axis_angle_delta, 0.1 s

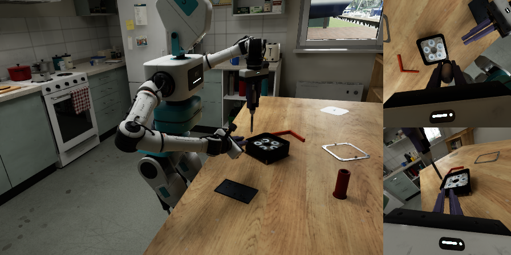R 399 -118 133, 26 91 -31, 76 -39 -52, 14. L 418 -6 266, 1 -1 -100, -67 -74 0, 29. Base. Camera 588 -1168 650, -35 85 -39, 93 36 -5

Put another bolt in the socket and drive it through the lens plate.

right position: -0.2 -1.7 -1.0; rotation: -0.19 0.92 -0.34 19.0; gripper: 0.9
left position: 0.3 2.1 -3.1; rotation: 0.02 0.02 1.00 18.0; gripper: 0.0
base: 0.0 0.0 0.0
